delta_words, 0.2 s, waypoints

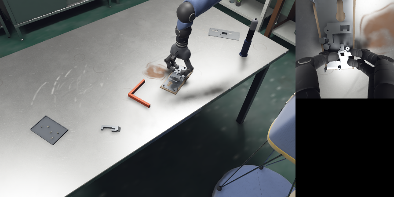R 165 984 1046, -1 100 -1, -79 0 62, 25, tips 0 -27 159, 15 24 161, -15 18 159. Base. Camera 997, 0 76 65, 100 0 0

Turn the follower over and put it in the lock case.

R right 0 open 2t500498500i500502500m500501500 B500500500
